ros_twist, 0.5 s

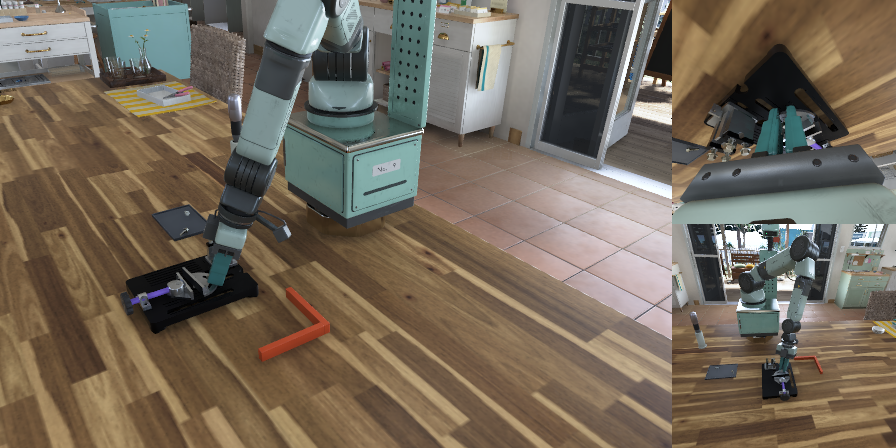R 387 113 43, 29 -18 -94, 51 86 -1, 11. Camera 705 935 613, -51 -71 -47, -81 58 1

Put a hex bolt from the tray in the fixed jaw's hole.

twist: {linear: {x: 0.000, y: 0.000, z: -0.001}, angular: {x: 0.00, y: 0.00, z: 0.00}}
gripper: {position: 0.026}
